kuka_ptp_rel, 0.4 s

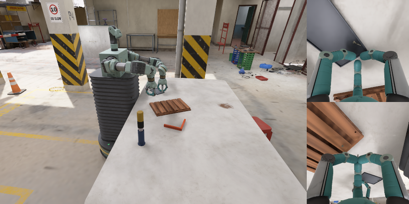R joints 102 39 -115 129 -117 75 116, 389 -140 81, 4 12 -99, -67 74 6, 1, tips 0 -9 132, 7 4 131, -7 4 131. L joints 71 28 -84 105 -144 112 75, 459 98 17, 0 0 -100, 81 58 0, 12, tips 0 14 133, 12 -7 132, -12 -7 133. Torso joints 297. Base. Camera 585 -1430 702, -13 88 -47, 99 14 0

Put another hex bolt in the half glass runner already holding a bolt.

R: PTP_REL {A1 0.52, A2 0.42, A3 -4.00, A4 -0.61, A5 -0.69, A6 1.04, A7 -1.98}
R: GRIP(0.1)
L: PTP_REL {A1 0.19, A2 0.01, A3 0.05, A4 0.11, A5 0.11, A6 0.18, A7 0.00}
L: GRIP(11.4)
SET_torso({t1 -1.8})
